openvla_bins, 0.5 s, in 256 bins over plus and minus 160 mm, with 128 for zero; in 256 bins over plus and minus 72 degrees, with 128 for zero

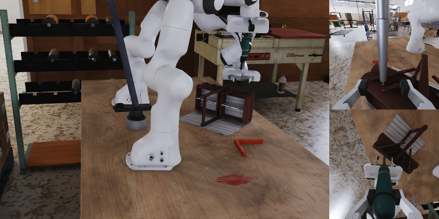R 406 -349 1713, -3 94 33, -100 -4 3, 30. L 400 -153 1796, -13 46 -88, -99 -7 11, 56. Camera 674, 3 -94 -34

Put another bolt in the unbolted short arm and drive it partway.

129 152 127 128 128 128 1 128 128 128 128 128 128 178
